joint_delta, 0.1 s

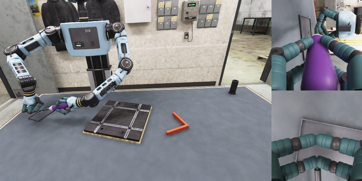R joints 57 57 -86 100 -119 80 55, 428 -306 37, -3 -19 -98, -99 13 1, 0, tips 19 -7 109, 19 5 108, -19 5 108, -19 -5 108. L joints 41 16 -73 62 139 -45 65, 445 -120 83, -6 -97 -22, -15 -21 97, 8, tips 21 12 130, 19 -13 130, -19 -7 128, -19 7 128. Torso joints 731. Base. Camera 1162 385 548, -89 -4 -46, -2 100 -5

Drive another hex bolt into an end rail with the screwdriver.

R498509501495501492488501t500503498i500496498m500498499r500502499 L500501500502500500500492t497487494i500520490m500516492r500486493 B500500500
